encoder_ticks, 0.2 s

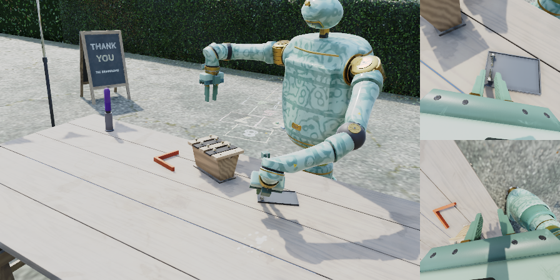R joints 84 66 -74 118 127 -118 -8, 418 -309 236, 0 0 -100, -99 -17 0, 34. L joints 58 33 -58 53 133 -109 97, 494 232 39, -32 -56 -76, -81 58 -8, 21. Torso joints 324. Base. Camera 1235 1123 692, -46 -80 -38, -87 48 4
3003,2797,1210,3396,3492,701,1955,34,2704,2428,1387,2655,3564,811,3149,21,324,0,0,2048

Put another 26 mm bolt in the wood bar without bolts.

3003,2797,1210,3396,3492,701,1954,34,2705,2416,1386,2632,3560,808,3133,21,324,0,0,2048
